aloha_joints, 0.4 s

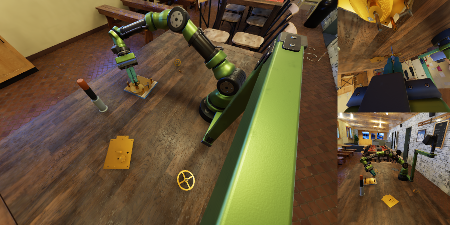R joints 7 56 29 59 -35 126 14, 423 150 134, -62 37 -70, -62 -77 14, 7. Camera 19 441 534, 30 -46 -83, -84 -55 0
[0.118, 0.979, 0.501, 1.037, -0.619, 2.202, 0.243, 0.07]

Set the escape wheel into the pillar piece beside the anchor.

[0.344, 1.065, 0.535, 1.013, -0.506, 2.152, 0.187, 0.00]
